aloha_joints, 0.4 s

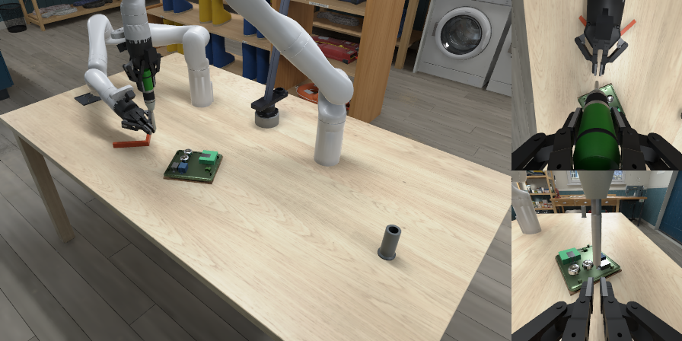R joints -60 90 -68 110 7 38 102, 447 -176 107, -1 96 -27, 100 0 -1, 8. L joints 43 45 -19 44 13 92 28, 448 -135 293, 0 0 -100, -99 -10 0, 40. Camera 1103 897 831, -60 -52 -61, -66 75 0
[0.754, 0.781, -0.334, 0.772, 0.231, 1.607, 0.481, 0.46, -1.056, 1.564, -1.192, 1.913, 0.124, 0.666, 1.787, 0.10]

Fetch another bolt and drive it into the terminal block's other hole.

[0.651, 0.643, -0.353, 1.057, 0.208, 1.466, 0.506, 0.35, -1.163, 1.427, -1.207, 1.866, 0.207, 0.926, 1.848, 0.11]
